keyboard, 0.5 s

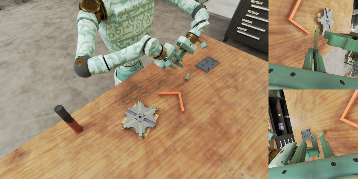R 188 499 549, 73 67 15, -55 71 -45, 37. L 194 527 600, -55 71 -44, -73 -66 -15, 6. Base. Camera 712, -6 79 62, 100 7 0

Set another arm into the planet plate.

R> d9 f8 w2 k1 L> x6
